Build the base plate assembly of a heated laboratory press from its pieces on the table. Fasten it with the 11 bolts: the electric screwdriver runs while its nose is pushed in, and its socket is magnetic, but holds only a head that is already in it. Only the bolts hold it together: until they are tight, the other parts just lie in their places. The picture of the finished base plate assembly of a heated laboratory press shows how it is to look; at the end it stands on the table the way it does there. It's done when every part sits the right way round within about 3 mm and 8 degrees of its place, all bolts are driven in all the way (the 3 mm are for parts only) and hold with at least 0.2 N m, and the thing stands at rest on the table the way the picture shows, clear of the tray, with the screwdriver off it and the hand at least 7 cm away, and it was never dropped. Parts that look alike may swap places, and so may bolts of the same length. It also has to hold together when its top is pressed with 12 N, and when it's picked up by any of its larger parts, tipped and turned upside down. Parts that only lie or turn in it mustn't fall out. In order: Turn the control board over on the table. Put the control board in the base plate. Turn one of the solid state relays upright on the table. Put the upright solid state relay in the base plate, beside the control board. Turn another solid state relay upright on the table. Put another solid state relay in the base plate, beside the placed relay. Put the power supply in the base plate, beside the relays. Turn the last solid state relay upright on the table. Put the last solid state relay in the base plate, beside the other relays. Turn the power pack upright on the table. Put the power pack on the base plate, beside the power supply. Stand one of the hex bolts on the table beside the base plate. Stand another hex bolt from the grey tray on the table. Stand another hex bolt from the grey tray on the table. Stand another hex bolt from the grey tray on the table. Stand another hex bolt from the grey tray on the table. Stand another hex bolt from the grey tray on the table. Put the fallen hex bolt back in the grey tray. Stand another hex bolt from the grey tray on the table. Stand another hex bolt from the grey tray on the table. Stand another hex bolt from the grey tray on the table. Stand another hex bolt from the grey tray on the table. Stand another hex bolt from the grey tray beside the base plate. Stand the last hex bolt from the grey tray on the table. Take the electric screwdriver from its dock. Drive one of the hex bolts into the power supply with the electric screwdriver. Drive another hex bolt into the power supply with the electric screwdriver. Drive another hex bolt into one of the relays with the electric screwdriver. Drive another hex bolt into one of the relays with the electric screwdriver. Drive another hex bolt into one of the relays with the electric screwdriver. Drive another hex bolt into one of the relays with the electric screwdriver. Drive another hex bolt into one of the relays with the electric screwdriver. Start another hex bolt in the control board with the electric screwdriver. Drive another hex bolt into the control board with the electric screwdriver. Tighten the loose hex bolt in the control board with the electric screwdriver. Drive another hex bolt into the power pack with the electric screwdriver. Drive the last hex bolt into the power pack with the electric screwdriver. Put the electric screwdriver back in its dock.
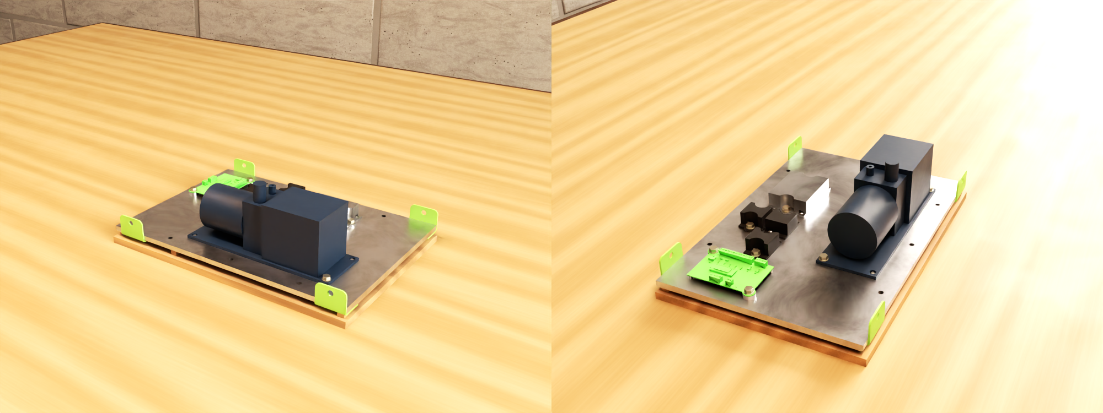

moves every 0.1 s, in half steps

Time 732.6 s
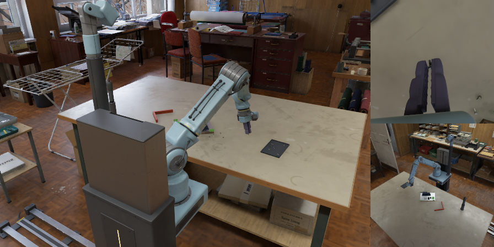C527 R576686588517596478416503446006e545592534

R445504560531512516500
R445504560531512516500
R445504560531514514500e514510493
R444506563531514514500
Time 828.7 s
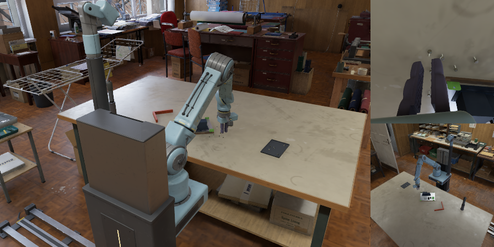C527 R547690598499600501410500457012e532584539

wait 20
R500502500
R500508500497502499500
R500514500
R500522500500502500500
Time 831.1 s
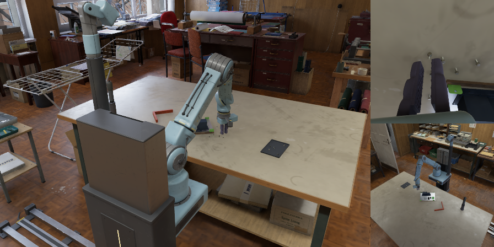C527 R547692598500600499409500458012e532585541

R499528498500502500500
R497528499
R498524501
R500516500
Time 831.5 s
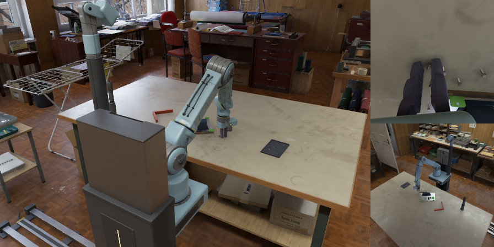C527 R547698598500600499409500459012e533588543

R500508500
hold
hold
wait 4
R500500500500500500488
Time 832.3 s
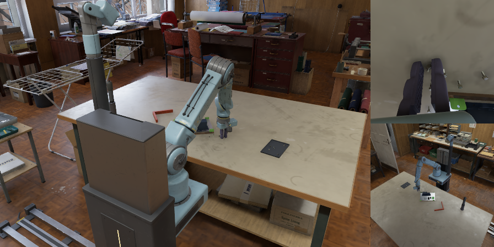C527 R547698598500600499409500459012e533588544

hold
hold
hold
hold
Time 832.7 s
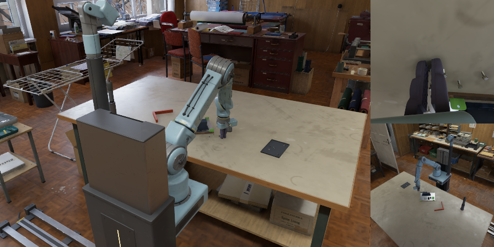C527 R547698598500600499409500459006e533588544

hold
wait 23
R502496499
R505492496
R517486488
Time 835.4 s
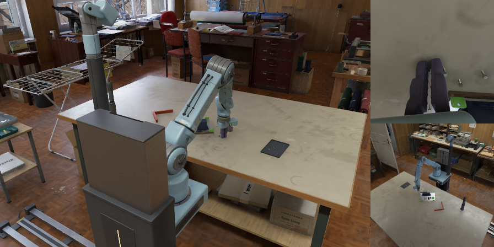C527 R547697598500600499409500459006e533588543

R531484478
R549486465
R562492454
R571496449
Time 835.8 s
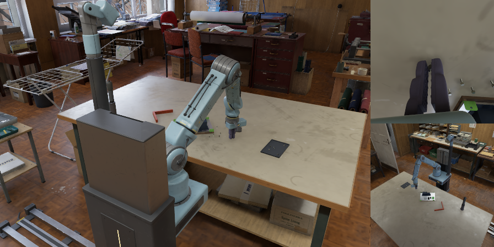C527 R559695589500600499409500459006e537586536

R573498448
R572500447500498500500
R570500447
R571500449
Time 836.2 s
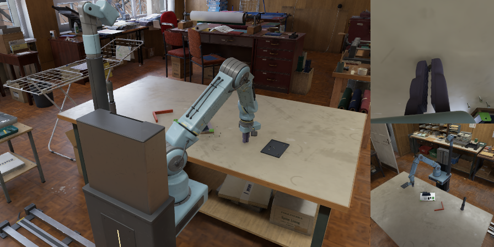C527 R575694578500600500409500458006e545587527

R571502449
R575502448
R571502449500498500500e536516457
R569504450
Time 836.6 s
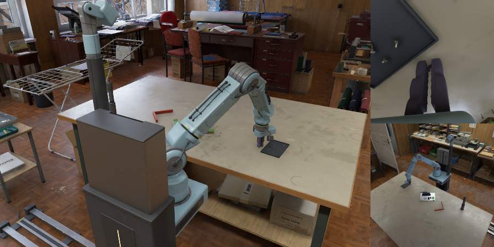C527 R591695566500600500410499457006e552590519

R561506457
R545506467
R528506477
R515504488
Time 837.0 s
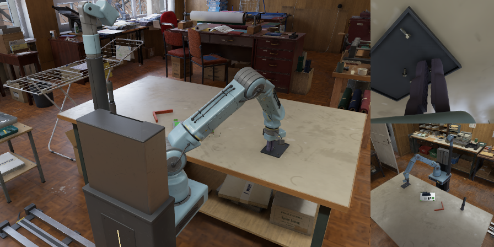C527 R599696560500600500410500457006e557593513

hold
R500500500
hold
hold
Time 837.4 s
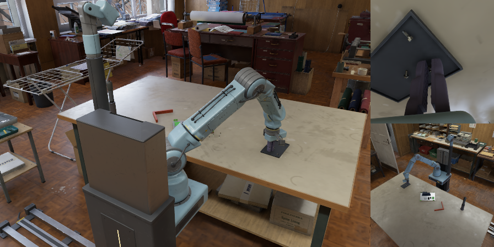C527 R599696559500600499410500457006e557593513

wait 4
R500502500
R500504500
R500504500
R500504500
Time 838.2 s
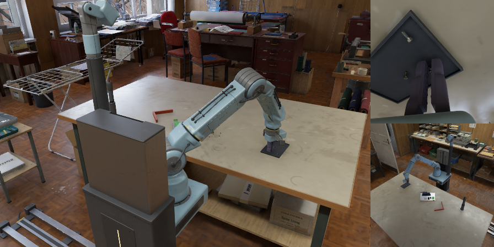C527 R599697559500600499410500457006e557593513

R500506500
R500506500
R500504500
R500500500
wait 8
R500500500500500500514
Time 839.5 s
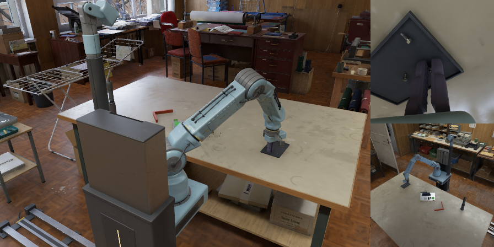C527 R599698559500600499410500457006e558594514

hold
hold
R500500500500500500487
hold
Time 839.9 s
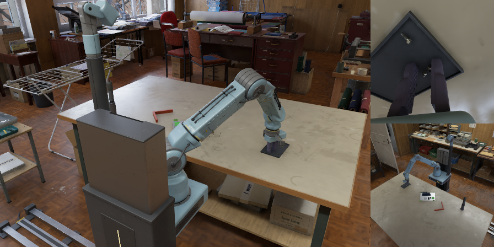C527 R599698559500600499410500457020e558594514

hold
hold
hold
R500500500500500500497
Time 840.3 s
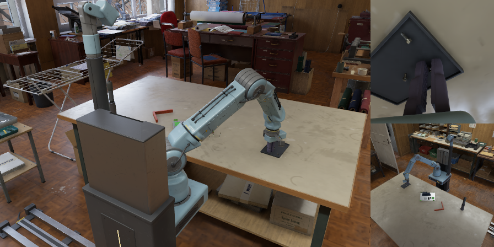C527 R599698559500600499410500457007e558594514

hold
hold
hold
hold
hold
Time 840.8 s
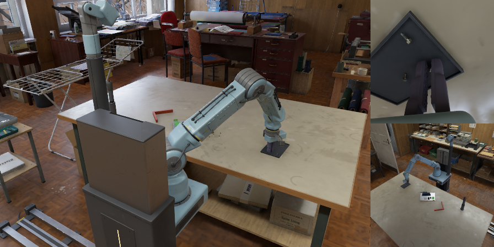C527 R599698559500600499410500457006e558594514

R500500500500500500507
hold
hold
hold
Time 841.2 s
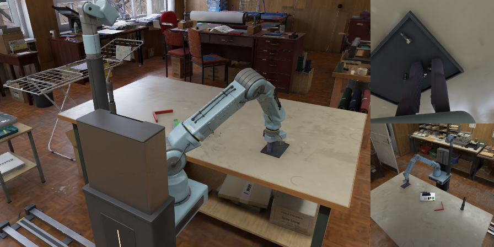C527 R599698559500600499410500457013e558594514

hold
R500498500
R499496498
R497484499
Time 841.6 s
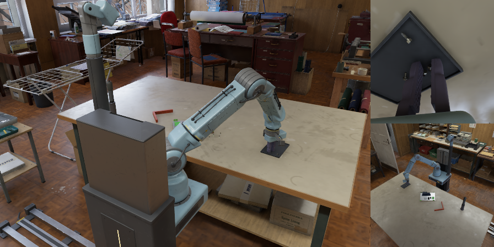C527 R599697559500600499410500457013e557594513

R497472499
R498468501
R500472500
R500482500
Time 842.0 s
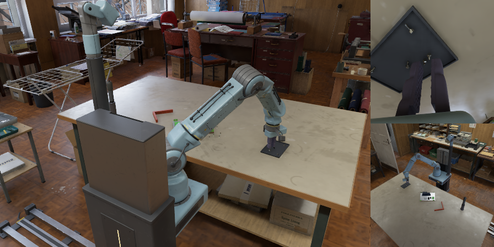C527 R599691559500600500410500457013e555590512

hold
hold
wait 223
R500500500500502500500
R500500500497508499500
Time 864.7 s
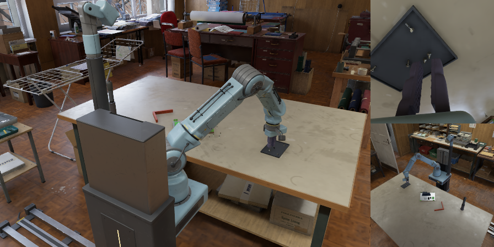C527 R599690559500600499409500458013e555590512

R501500497496516499500
R501500497495526498500
R502500495492532496500
R501500496490534497500
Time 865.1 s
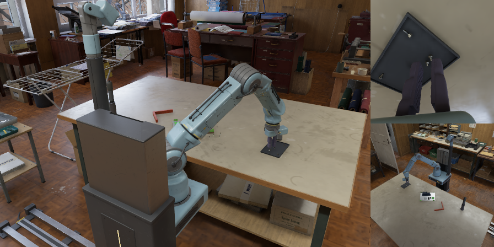C527 R599690559501600495403500475013e553589516

R501500496491534499500
R501500496491534499500
R501502496491534499500
R503502497492534501500
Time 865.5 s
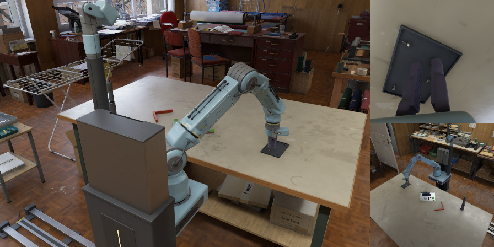C527 R599690558500599488400500501013e552590520

R501500497490536501500
R499500496490534501500
R499500496492534501500
R500502494492534503500
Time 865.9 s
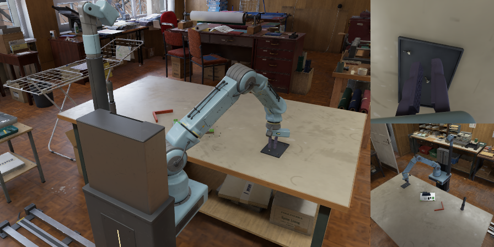C527 R599690557495598482404500527013e551592524

R501500496491536503500
R499500496491534505500
R499500498493534505500
R499502496493534505500
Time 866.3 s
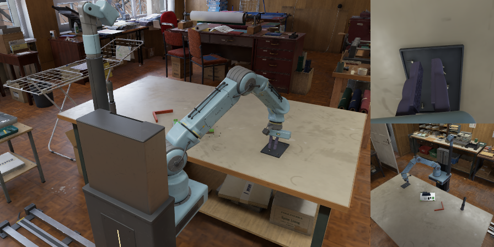C527 R599690556486597479415499552013e552595527

R497500499491534505500
R499500498492536507500
R499500498494534506500
R499500496494534506500
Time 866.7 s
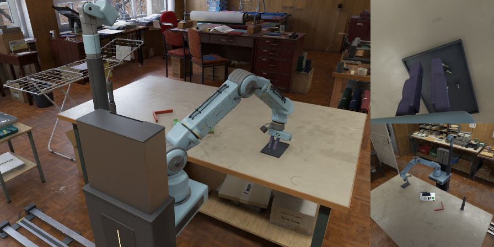C527 R599691555476595479432499573013e554598528

R499500498494534506500
R499500498496534508500
R497500499496534508500
R499500498496536508500
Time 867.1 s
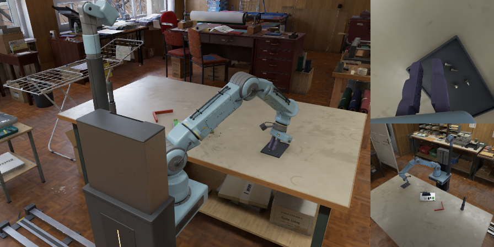C527 R599690555466592483453499588013e556601528

R500502500496534508500
R500500500497534510500
R498500501497534510500
R499500498497536510500
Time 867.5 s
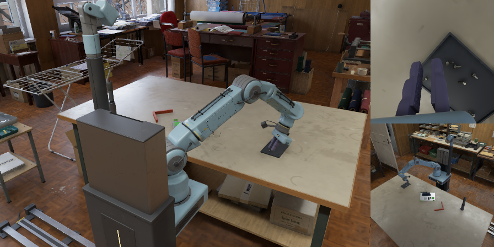C527 R599690555456590491478499598013e558604527

R500500500499536509500
R500500500501534508500
R500500500501534508500
R500500500501536508500
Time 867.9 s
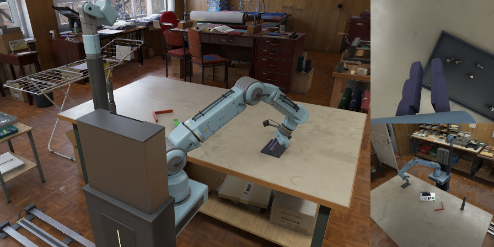C527 R599690555450586503505499600013e560605524

R501500502501534510500
R501500502501534510500
R503502501501534508500
R501500502503534508500
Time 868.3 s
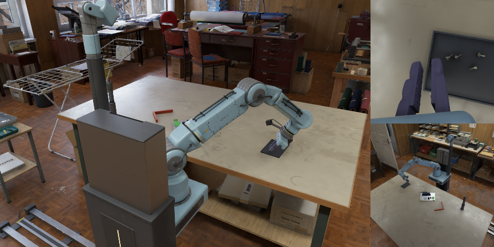C527 R599690556447583517531500595013e562605521

R501500502505536509500
R503500501505536509503e506492475
R503500501505534507500
R503498501505534507500
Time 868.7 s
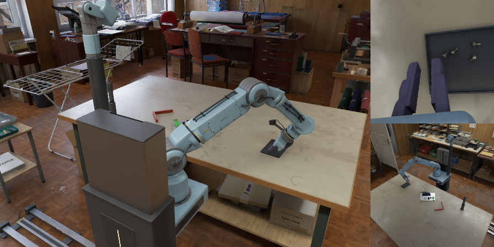C527 R599691556449579534555500583015e562603517

R504500501505536507496
R504502499506534506500
R503500501506534506500
R503500501506536506500
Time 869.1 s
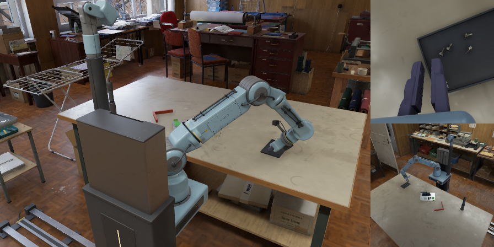C527 R600691556456574550575500566011e562600514

R504500501508536506500
R506502500508534504500
R506502500508534504500
R504500501508534504500
